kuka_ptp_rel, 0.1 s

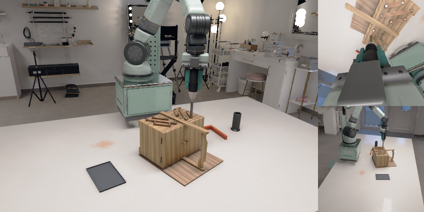R joints -61 24 -55 118 26 50 24, 378 80 298, 0 0 -100, -54 -84 0, 35. Camera 1160 -374 549, -87 35 -35, 37 93 2

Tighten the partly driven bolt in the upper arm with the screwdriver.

PTP_REL {A1 0.12, A2 0.12, A3 0.13, A4 0.05, A5 0.14, A6 -0.13, A7 -0.11}
GRIP(0.2)
